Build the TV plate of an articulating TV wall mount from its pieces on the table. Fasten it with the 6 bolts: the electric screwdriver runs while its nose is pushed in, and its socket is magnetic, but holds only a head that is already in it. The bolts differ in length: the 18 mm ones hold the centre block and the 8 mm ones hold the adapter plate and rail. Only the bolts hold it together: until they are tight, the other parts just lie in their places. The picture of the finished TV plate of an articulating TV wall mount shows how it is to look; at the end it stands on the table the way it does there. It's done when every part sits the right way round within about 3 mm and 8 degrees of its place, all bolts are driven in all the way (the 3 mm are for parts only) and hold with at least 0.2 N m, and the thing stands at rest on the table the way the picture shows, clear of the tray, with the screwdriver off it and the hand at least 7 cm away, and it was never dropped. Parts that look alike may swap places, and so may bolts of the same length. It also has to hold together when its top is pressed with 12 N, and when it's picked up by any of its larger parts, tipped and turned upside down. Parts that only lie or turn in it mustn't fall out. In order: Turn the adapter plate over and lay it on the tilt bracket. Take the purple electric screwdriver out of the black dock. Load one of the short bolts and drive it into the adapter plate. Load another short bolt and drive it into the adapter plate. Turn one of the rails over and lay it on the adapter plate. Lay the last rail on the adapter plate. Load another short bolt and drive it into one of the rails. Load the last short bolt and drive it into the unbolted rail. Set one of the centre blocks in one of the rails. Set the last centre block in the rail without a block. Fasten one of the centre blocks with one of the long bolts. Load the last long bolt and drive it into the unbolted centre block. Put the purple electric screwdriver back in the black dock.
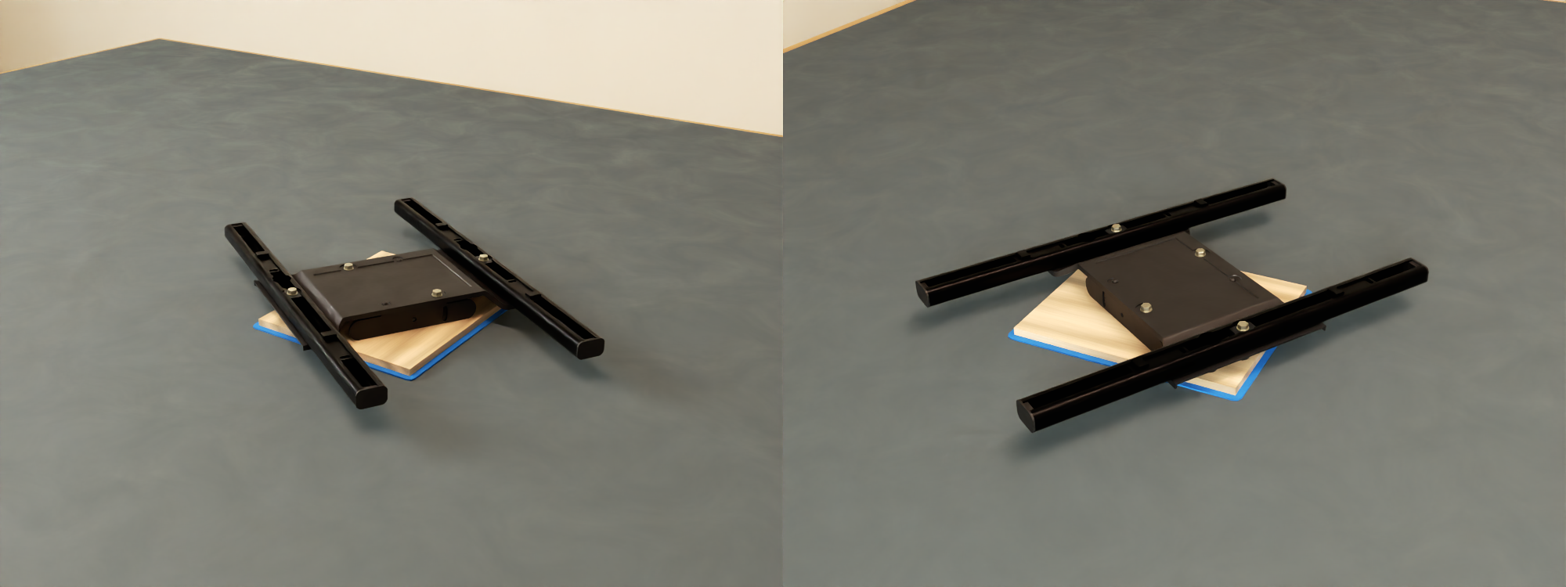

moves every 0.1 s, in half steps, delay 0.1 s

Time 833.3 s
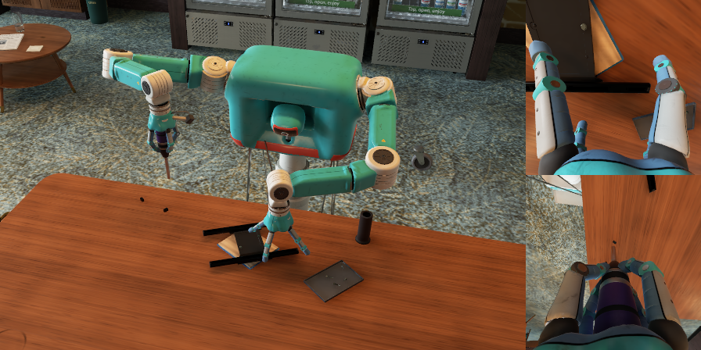C535 R431725600501600502418502442023t500485622i518500622m500521622r482500622e389683658 L517774544500600500552500585126t500573623i592500612m500428623r404500608e588714558

Ri461507463m501459460r534509475 Li502500498
Ri461507463m501459460r534509475 Li504500496
Ri461507463m501459460r534509475
Ri461507463m501459460r534509475
Ri461507463m501459460r534509475
Ri461507463m501459460r533509475
Ri461507463m501459460r533509475 L501488502
Ri461507463m501459460r533509475 L502470501
Ri461507463m501459460r533509475 L516460498500502500500t500495500m500505500
Ri461507463m501459460r533509475 L543464491
Ri461507463m501459460r533509475 L569476486500504500500t500488500m500511500
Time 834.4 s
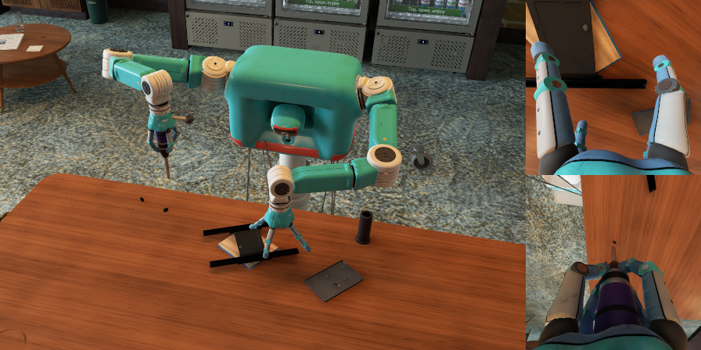C535 R431725600501600502418502442023t500485622i518500622m500521622r482500622e389683658 L518769544500600500553500585126t500572623i592500612m500429623r404500608e589712557

Ri461507463m501459460r533509475 L583488485500506500500t500489500m500511500
Ri461507463m501459460r533509475 L589496483500506500500t500491500m500511500
Ri461507463m501459460r533509475 L589498483500504500500t500494500m500511500
Ri461507463m501459460r533509475 L591496483500504500500t500495500m500511500
Ri461507463m501459460r533509475 L590498481500506500500t500495500m500511500
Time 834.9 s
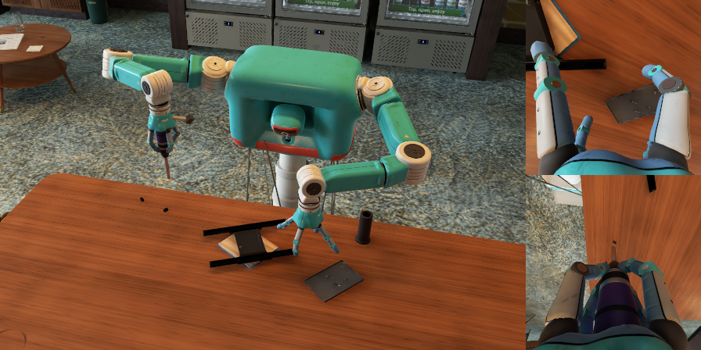C535 R431725600501600502418502442023t500485622i518500622m500521622r482500622e389683658 L540767539500600500556500583099t500557624i592500612m500445624r404500608e610709557

Ri461507463m501459460r533509475 L588500481500506500500t500494500m500511498
Ri461507463m501459460r533509475 L586506482500504500500t500493499m500511494
Ri461507463m501459460r533509475 L571520486502504499500t500492500m500512491
Ri461507463m501459460r533509475 L543538491t500492499m500512490
Ri461507463m501459460r533509475 L520548497t500492497m500512493
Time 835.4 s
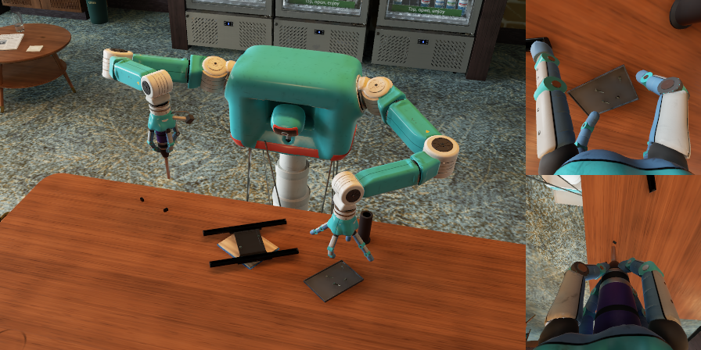C535 R431725600501600502418502442023t500485622i518500622m500521622r482500622e389683658 L562770534500600501560500580071t500547623i592500612m500463618r404500608e629708562

Ri461507463m501459460r533509475 L506544500t500491493m500511496
Ri461507463m501459460r533509475 L501528502t500489491m500510499
Ri461507463m501459460r533509475 L501512502t500488491m500513499
Ri461507463m501459460r533509475 Lt500490494m500505499
Ri461507463m501459460r533509475 Lt500493497m500506499
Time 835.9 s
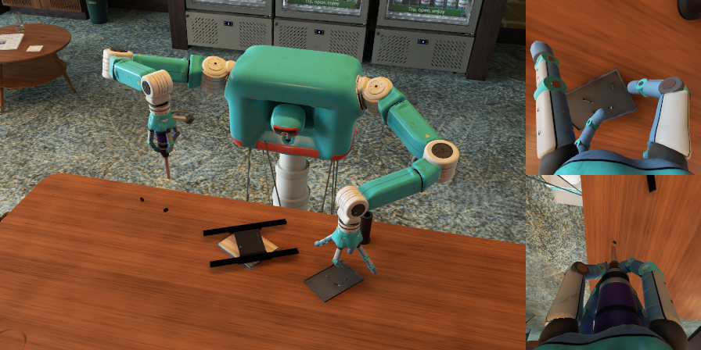C535 R431725600501600502418502442023t500485622i518500622m500521622r482500622e389683658 L565780534500600501560499580039t500531614i592500612m500479612r404500608e630713564

Ri461507463m501459460r533509475 Lt500495499m500504500
Ri461507463m501459460r533509475 Lt500495500
Ri461507463m501459460r533509475 Lt500494500
Ri461507463m501459460r533509475 Lt500494500
Ri461507463m501459460r533509475 Lt500495500
